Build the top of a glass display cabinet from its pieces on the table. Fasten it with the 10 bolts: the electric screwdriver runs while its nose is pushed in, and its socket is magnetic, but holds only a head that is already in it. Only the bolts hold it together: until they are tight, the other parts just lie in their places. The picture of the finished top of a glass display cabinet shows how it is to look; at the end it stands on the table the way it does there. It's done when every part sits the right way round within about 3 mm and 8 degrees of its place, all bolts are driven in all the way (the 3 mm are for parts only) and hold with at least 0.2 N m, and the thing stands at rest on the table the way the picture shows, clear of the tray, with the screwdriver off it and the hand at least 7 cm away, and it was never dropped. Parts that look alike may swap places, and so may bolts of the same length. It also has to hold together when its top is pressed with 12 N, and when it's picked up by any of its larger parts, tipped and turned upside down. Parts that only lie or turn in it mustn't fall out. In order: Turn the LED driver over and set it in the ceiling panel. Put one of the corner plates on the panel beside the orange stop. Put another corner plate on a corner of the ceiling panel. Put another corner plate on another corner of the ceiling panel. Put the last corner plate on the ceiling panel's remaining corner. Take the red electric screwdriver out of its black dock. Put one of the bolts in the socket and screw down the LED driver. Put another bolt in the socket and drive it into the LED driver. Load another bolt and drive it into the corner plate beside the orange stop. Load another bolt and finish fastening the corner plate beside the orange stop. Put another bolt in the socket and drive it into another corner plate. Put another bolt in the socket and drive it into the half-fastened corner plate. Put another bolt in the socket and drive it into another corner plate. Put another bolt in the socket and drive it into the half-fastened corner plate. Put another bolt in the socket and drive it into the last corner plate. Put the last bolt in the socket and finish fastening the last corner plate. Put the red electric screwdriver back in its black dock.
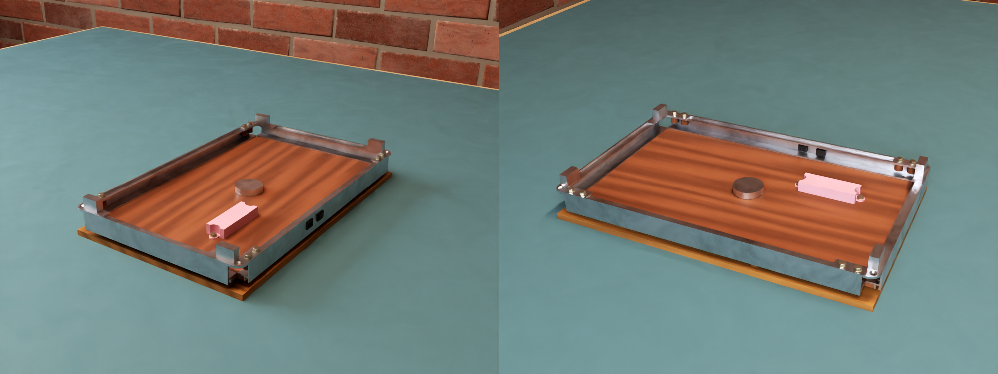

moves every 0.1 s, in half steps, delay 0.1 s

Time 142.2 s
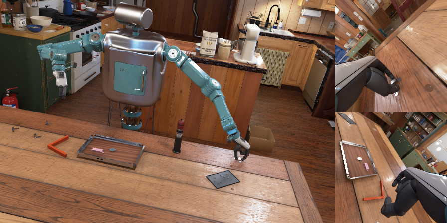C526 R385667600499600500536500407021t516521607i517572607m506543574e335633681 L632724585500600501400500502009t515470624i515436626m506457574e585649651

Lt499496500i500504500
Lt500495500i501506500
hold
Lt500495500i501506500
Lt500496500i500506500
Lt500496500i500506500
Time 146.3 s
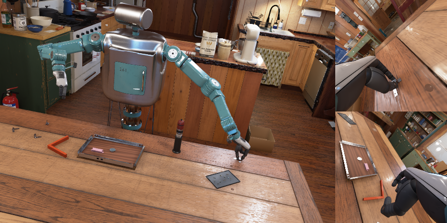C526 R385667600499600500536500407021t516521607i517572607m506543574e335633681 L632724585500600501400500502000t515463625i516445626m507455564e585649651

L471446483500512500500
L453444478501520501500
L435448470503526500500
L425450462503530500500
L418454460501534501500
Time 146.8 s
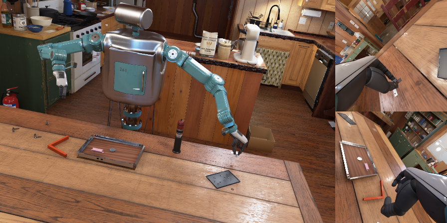C526 R385667600499600500536500407021t516521607i517572607m506543574e335633681 L622712580501600502401500516000t515463625i516445626m507455564e590643655

L415454463503536503500
L413456466503538503500
L411458467501540501500
L410462469501542501500
L410466469503544503500
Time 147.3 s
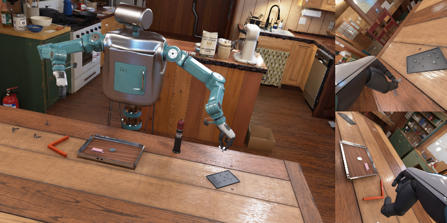C526 R385667600499600500536500407021t516521607i517572607m506543574e335633681 L597699570501600503414499551000t515463625i516445626m507455564e590641653

L405472470503548503500
L402474472503552503500e494498484
L401478479501554504500
L400480485501556504500
L397488491501560504500
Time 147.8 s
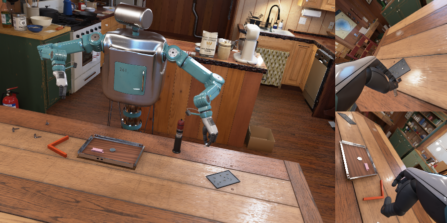C526 R385668600499600500536500407021t516521607i517572607m506543574e335633681 L571692563501600505446496584000t515463625i516445626m507455564e588642649

L397494493501564504500
L398502501501566504500
L401508506501568504500
L402514511500572506500
L402520513500572506500
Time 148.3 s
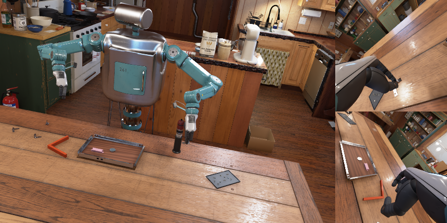C526 R385667600499600500536500407021t516521607i517572607m506543574e335633681 L544691563501600506504494600000t515463625i516445626m507455564e585645646

L404526516498572504500
L406530518498574504500
L405530521498576504500
L405530524498576504500
L405530524498576504500
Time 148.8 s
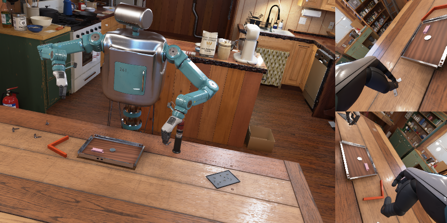C526 R385667600499600500536500407021t516521607i517572607m506543574e335633681 L522698568502600504560496580000t515463625i516445626m507455564e579649641

L407530525498574504500
L407526522497574503500
L408522518496572501500
L414514515496566501500
L422510512497558500500
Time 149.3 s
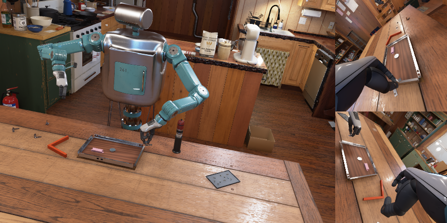C526 R385667600498600500536500407021t516521607i517572607m506543574e335633681 L495705574501600501598499518000t515463625i516445626m507455564e560656628

L432506508497550500500
L443502506499542501500
L464500502499526501500
L486500499
hold
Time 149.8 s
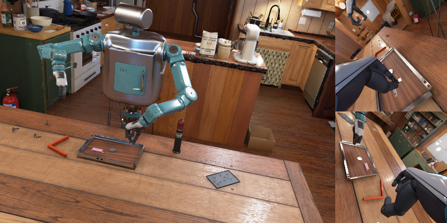C526 R384668600499600500536500407021t516521607i517572607m506543574e335633681 L480706575500600499598500482000t515463625i516445626m507455564e547656622

L500500500
hold
hold
B502496500
B505487500
B509475500
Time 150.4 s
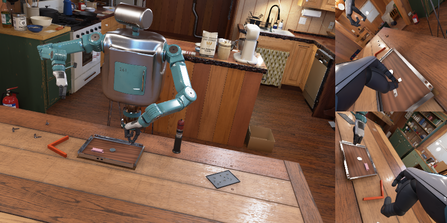C526 R384667600498600500536500407021t516521607i517572607m506543574e333633681 L479706575500600499598500482000t515463625i516445626m507455564e545656621

B514464500
B518455499
B520448499
B522444500
B523443500
